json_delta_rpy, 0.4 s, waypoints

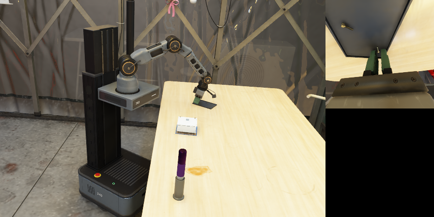R 375 375 781, -26 -9 -96, 34 -94 -1, 11. Base. Camera 1255 -1430 1613, -49 77 -41, 83 56 5

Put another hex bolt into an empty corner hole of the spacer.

{"arm": {"position": {"x": -1.2, "y": 1.0, "z": 0.0}, "grip": 0.00}}
